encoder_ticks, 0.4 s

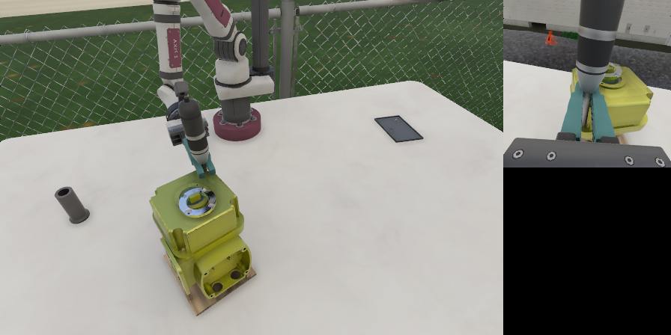R joints 40 33 135 102 82 -12, 445 -133 206, 96 19 -22, 19 -98 -2, 10. Camera 866 -125 561, -74 15 -65, 22 97 -4
2501,2418,3582,3204,2979,1912,10

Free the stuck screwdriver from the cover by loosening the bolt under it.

2491,2407,3578,3223,2928,1936,0
